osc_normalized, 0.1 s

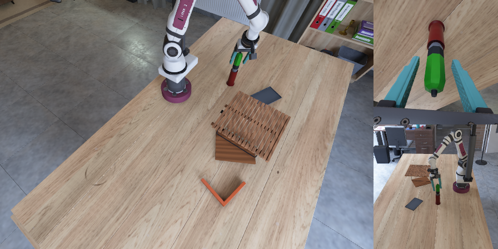R 228 230 163, -17 23 -96, -81 -58 1, 56. Camera 410 -489 725, -28 41 -87, 82 57 0

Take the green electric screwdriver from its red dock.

[-0.007, 0.013, -0.052, 0.000, 0.000, 0.000, -0.39]
